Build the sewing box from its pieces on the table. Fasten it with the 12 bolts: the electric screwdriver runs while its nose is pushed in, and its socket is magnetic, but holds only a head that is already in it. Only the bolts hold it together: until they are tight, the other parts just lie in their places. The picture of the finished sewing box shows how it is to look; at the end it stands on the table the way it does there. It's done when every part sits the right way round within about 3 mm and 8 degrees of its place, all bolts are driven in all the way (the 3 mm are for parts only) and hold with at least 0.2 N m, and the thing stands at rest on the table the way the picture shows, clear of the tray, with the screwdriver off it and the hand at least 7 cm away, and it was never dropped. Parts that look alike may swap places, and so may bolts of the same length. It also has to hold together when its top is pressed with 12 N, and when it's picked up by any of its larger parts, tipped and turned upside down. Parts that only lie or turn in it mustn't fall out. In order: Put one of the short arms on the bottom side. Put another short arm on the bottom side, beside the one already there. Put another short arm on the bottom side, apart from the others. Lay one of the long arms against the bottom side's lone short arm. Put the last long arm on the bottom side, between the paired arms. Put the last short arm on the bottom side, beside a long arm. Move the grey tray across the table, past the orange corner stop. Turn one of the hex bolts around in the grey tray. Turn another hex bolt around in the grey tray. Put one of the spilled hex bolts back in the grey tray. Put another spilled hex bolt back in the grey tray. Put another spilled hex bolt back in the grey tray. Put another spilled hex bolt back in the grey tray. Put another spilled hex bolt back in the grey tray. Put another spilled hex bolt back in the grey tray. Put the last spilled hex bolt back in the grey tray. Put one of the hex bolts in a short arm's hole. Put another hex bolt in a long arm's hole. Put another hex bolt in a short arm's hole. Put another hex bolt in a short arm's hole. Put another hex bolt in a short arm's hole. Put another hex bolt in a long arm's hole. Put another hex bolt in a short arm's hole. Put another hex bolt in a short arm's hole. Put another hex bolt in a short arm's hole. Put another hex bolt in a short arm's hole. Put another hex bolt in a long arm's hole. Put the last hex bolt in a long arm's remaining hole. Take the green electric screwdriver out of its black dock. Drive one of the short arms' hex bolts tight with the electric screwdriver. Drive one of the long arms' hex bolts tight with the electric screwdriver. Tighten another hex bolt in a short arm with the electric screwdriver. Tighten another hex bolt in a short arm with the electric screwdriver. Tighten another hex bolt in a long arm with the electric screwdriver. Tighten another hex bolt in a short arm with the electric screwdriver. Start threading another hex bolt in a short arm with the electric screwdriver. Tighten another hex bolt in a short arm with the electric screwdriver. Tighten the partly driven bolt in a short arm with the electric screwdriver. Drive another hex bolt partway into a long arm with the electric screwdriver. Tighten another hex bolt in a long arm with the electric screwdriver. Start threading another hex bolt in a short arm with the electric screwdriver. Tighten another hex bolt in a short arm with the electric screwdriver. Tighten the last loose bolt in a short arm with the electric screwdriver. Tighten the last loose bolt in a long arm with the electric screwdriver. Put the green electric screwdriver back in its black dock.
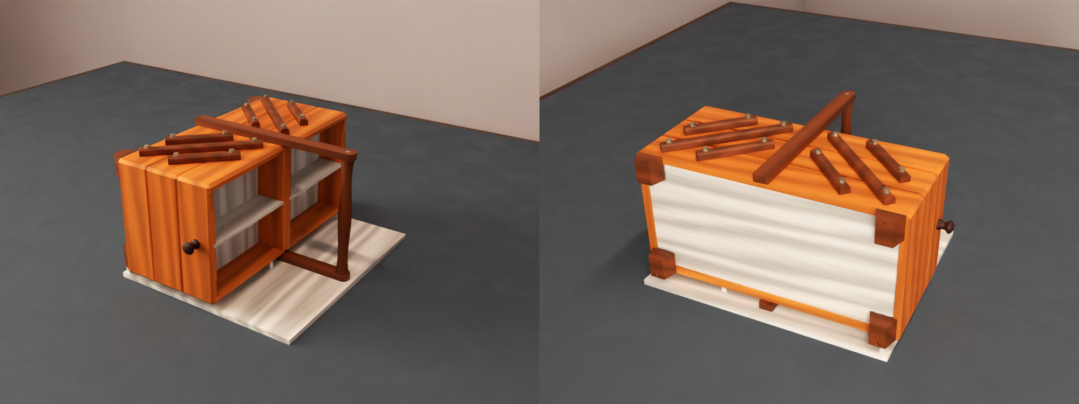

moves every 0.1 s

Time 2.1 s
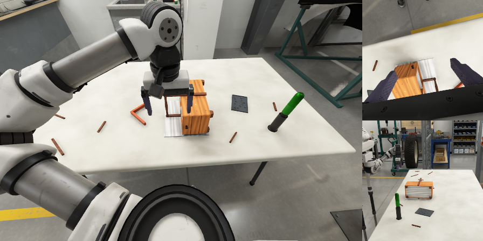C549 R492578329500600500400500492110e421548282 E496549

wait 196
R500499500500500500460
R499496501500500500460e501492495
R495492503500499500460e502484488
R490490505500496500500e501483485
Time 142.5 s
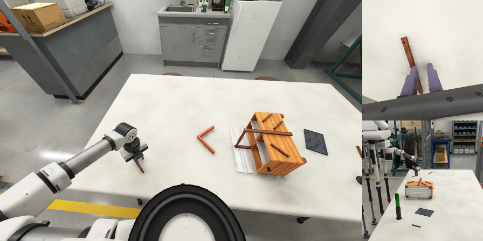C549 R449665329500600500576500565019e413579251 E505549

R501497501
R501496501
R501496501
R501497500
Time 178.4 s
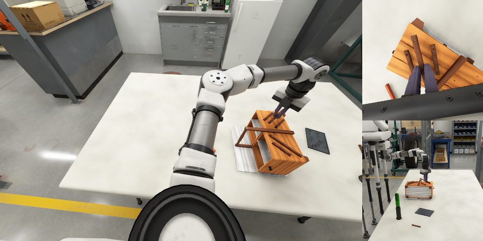C549 R613619362500600500563499422009e526562337 E505549

hold
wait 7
R500502500
R500505500
R501509501
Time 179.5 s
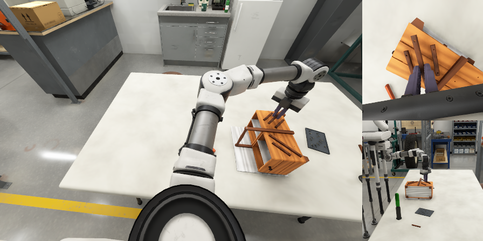C549 R613620363501600500563499422009e526562337 E505549

R501510501
R501510500
R501508499
R501507499
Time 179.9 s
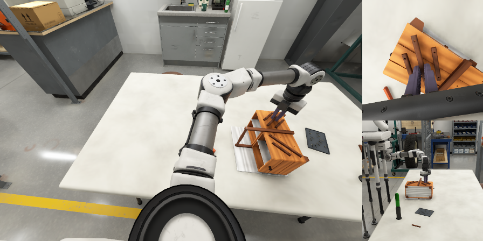C549 R614623362500600500563499422009e527564337 E505549

R500506500
R500506500
R500505501500501500510
hold
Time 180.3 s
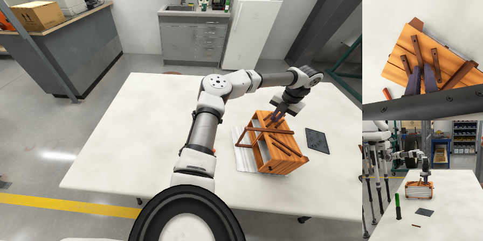C549 R614625363501600500562499422009e527565338 E505549

hold
hold
R500501500
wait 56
R500499500
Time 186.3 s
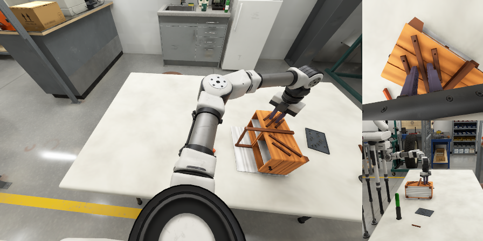C549 R614626363500600500562500422019e527565338 E505549

R500497500
R500493500
R500489500
R500488500
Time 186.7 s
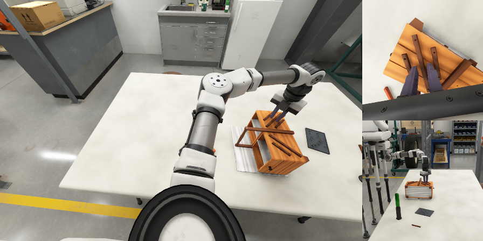C549 R614623363500600500562499422019e527564337 E505549

R500489500
R500492500
R500494500
hold
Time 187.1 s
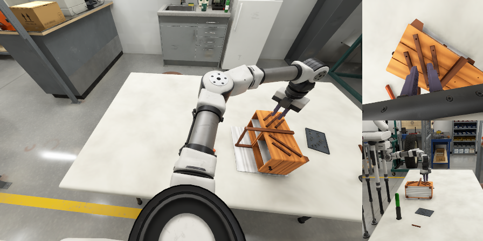C549 R614619363500600500562499422019e527562337 E505549

R500498500
hold
hold
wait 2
R500497500
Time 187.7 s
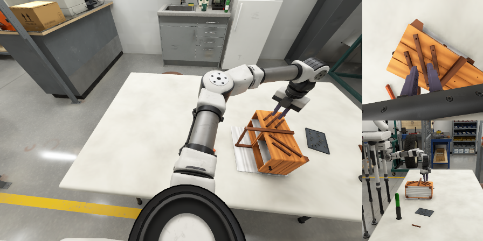C549 R614619363500600500562499422019e527562337 E505549

R500490500
R500482500e500483500
R500479500e500478501
R500483500
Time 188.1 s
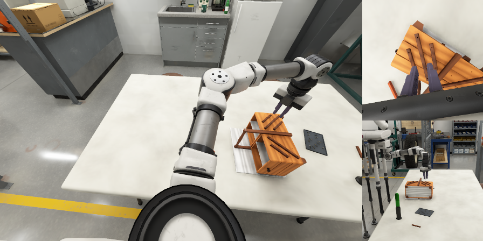C549 R614616363501600500562500422019e527560337 E505549

R500493499e500491502
hold
hold
hold
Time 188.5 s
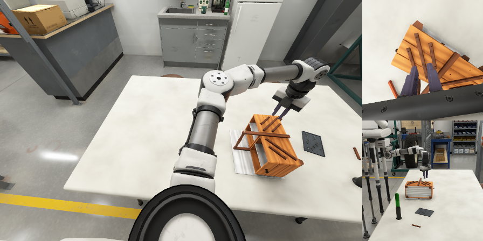C549 R614618362500600500562499422019e527562337 E505549

hold
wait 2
B500498500
B500496500
B500492500
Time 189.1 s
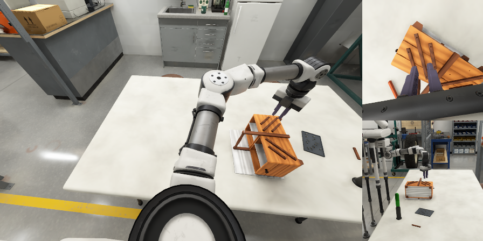C549 R614618362501600500562499422019e527562337 E505549

B500488500
B500484500
B500481500
B500478500
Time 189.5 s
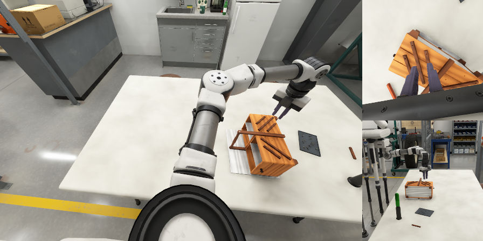C549 R614618362501600500562499422019e528562337 E505549

B500475500
B500472500
B500469499
B500466499
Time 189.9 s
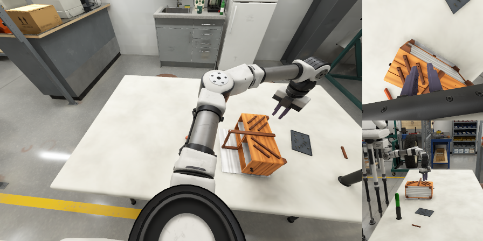C549 R614618362501600500562499422019e529562337 E505549

B500463500
B500461500
B500459500
B500458499
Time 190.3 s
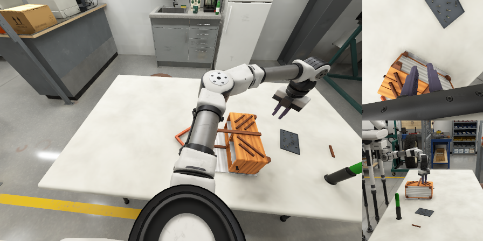C549 R614618362500600500562499422019e529562337 E505549

B500456500
B500455500
B500454500
B500454499
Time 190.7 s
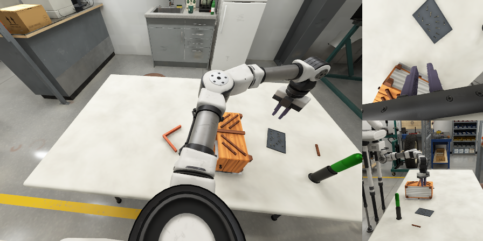C549 R614618362500600500562499422019e529562337 E505549

B500453499
B500453500
B500452500
B500453500
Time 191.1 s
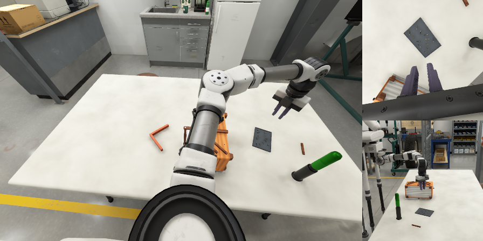C549 R614618362500600500562499422019e529562337 E505549

B500454500
B500455500
B500456499
B500458499
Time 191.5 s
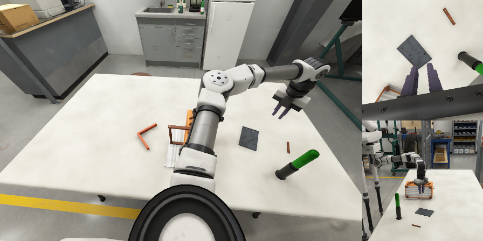C549 R614618362500600500562499422019e527562337 E505549

B500460500
B500462500
B500464500
B500466500
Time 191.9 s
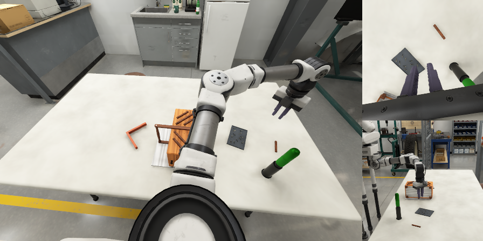C549 R614618362500600500562499422019e527562337 E505549

B500469500
B500472499
B500475499
B500478500
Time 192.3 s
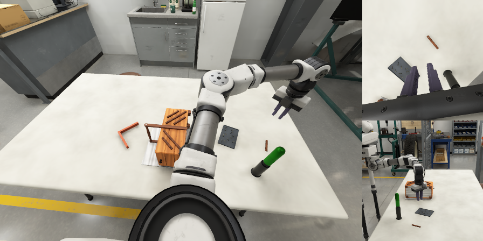C549 R614618362500600500562499422019e527562337 E505549

B500481500
B500485500
B500489500
B500492500
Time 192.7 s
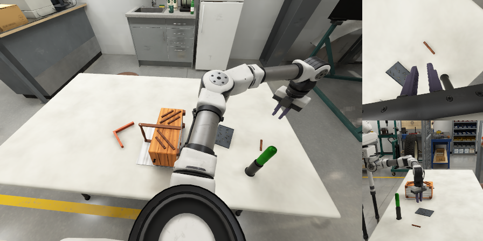C549 R614618362500600500562499422019e527562337 E505549

hold
hold
hold
hold
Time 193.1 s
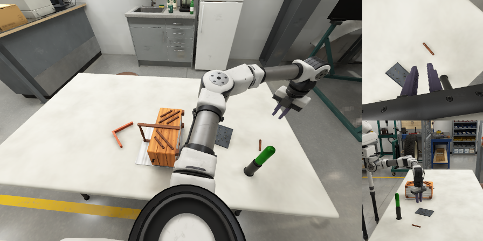C549 R614618362500600500562499422019e527562337 E505549

hold
hold
hold
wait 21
R501498499
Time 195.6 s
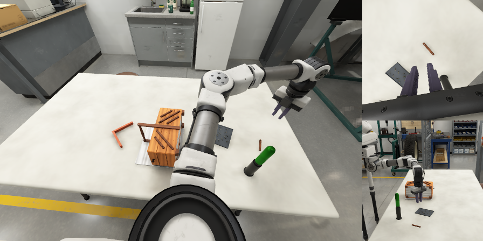C549 R614618362500600500562499422019e527562337 E505549

R503496498
R509497495500498500500
R515501491500496500500
R521509486500493500500
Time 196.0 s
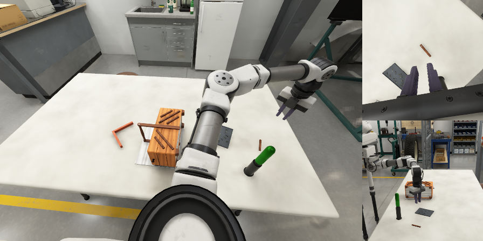C549 R618618360500600500565499424019e530561336 E505549

R524517483500491500500
R526527482500488500500
R526535482500485500500
R524542484500484500500
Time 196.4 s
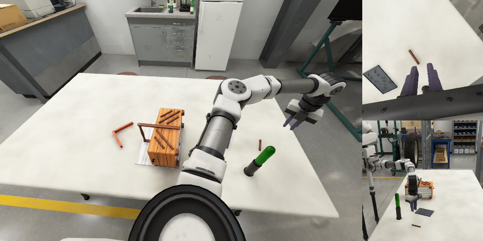C549 R629630352500600499578499437019e539566333 E505549

R520545487501484500500
R515545491501486500500
R511542493500487500500
R507537496500489500500
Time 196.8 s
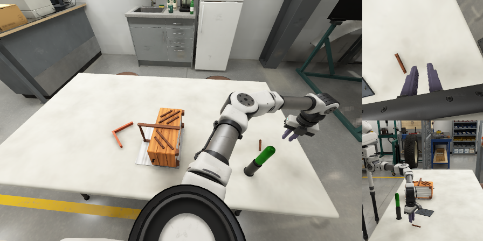C549 R634646349500600500588500452019e547576330 E505549

R505533497500491500500
R502526499500494499500
R501520499500497499500
R500512500
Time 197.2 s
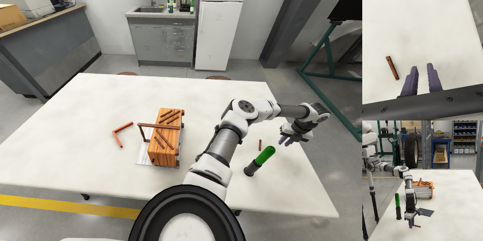C549 R635658348500600500592500461019e549582329 E505549

R501507499500499500500
R500503500
hold
hold
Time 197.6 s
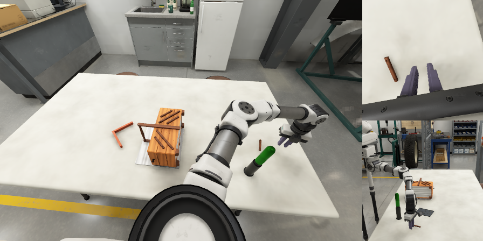C549 R635659348500600500592500462019e549583329 E505549

hold
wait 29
R500497500
R497495501
R491493503
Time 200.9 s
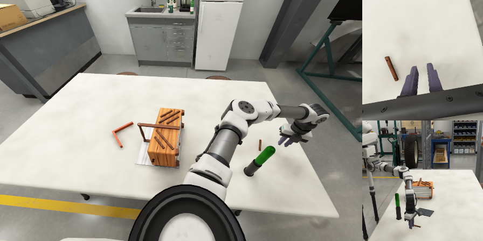C549 R635658348500600500592500462019e548582329 E505549

R483494505
R476497507
R472502508
R469507509
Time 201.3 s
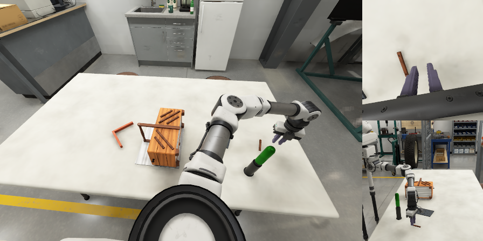C549 R626657351500600500592500462019e539580334 E505549

R470512509
R474516507
R481519505
R488519503
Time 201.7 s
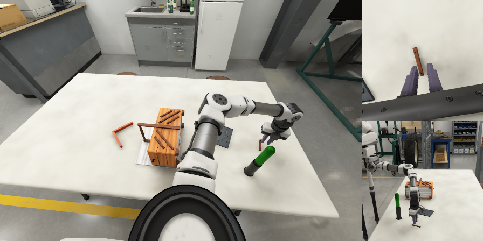C549 R616662354500600500592500462019e529582337 E505549

R494518502500501500500
R498516501
R500513501
R500509500
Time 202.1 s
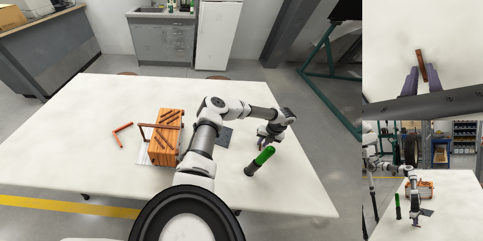C549 R614670354500600500592500461019e529586337 E505549

R500505501
hold
hold
R500500500500500500496
hold
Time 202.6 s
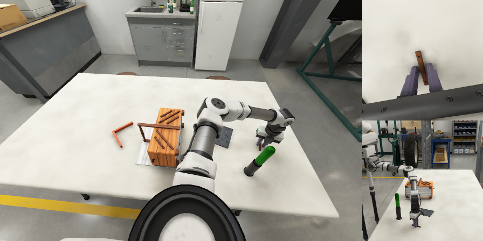C549 R614671355500600500592500461019e529586337 E505549

hold
hold
R500500500500500500496
hold
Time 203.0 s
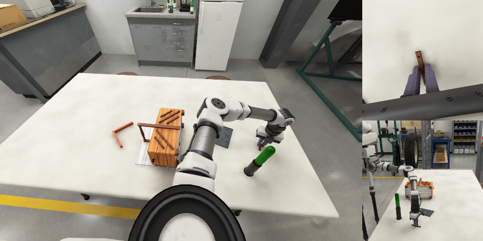C549 R614671355500600500592500461011e529586337 E505549

R500500500500500500497
hold
hold
hold
R500500500500500500497
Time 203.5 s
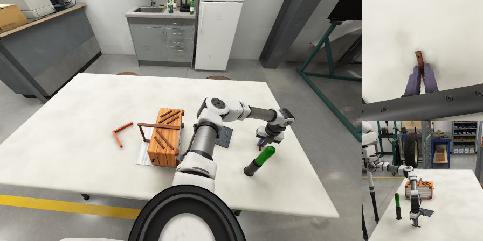C549 R614671355500600500592500461009e529586337 E505549

hold
hold
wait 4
R500498500
R501496500
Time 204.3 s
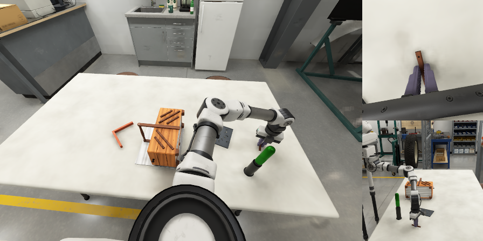C549 R614671355500600500592500461009e529586337 E505549

R501492500
R500487500
R498481500500499500500
R496475499500498500500
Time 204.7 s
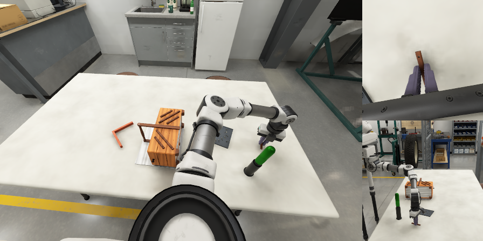C549 R614666355500600500592499462009e528583338 E505549

R492469499500497500500
R485465499500495501500
R477463499500492501500
R469464498500489500500
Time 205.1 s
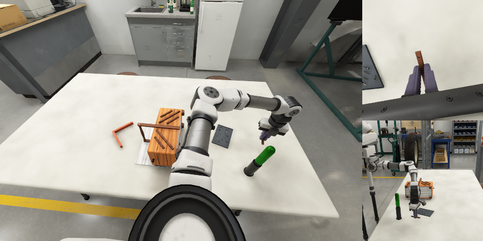C549 R608652354500600500595500468009e521575340 E505549

R463465498499487500500
R458468497499487500500
R455471496500487500500
R453474496500487500500
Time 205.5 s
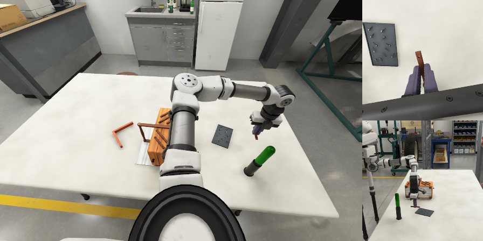C549 R592638353501600501599499486009e503565341 E505549

R452477496499487501500
R451479495499487501500e452487491
R450481495499487501500
R449483495499488500500
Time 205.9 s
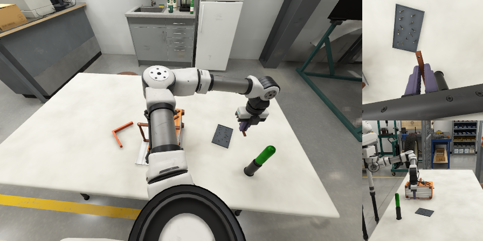C549 R571629351500600500600500505009e483558337 E505549

R450484496499488500500
R449485498500487500500
R449487498500487500500
R448489497499487501500
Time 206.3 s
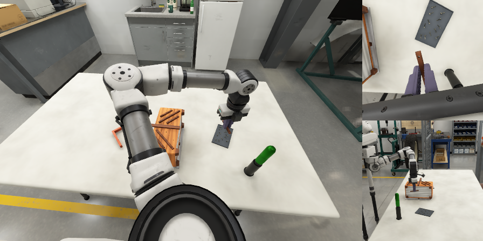C549 R550622350501600501597499523009e463553328 E505549

R448491496499487501500
R449493495500487500500
R448494495500488500500
R446495496499488500500e460499464
